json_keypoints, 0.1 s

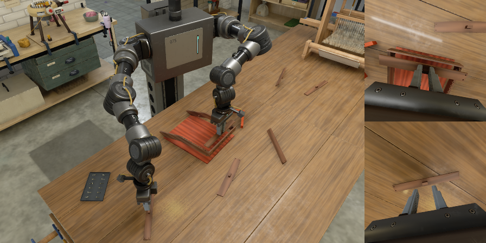R 638 -481 73, 0 0 -100, -87 50 0, 34. L 501 -33 117, 0 0 -100, 33 -95 0, 17. Base. Camera 1226 -648 1008, -65 37 -66, 51 86 -3
{"right": {"points": [637.7, -480.7, 192.5, 661.2, -494.0, 72.6, 614.7, -467.2, 72.5]}, "left": {"points": [501.3, -33.5, 236.7, 507.4, -50.6, 116.7, 495.4, -16.0, 116.7]}, "base": [0.0, 0.0, 0.000]}

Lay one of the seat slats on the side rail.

{"left": {"points": [501.5, -33.6, 233.5, 504.9, -42.9, 113.5, 498.3, -24.0, 113.5]}, "base": [0.1, 0.0, 0.000]}
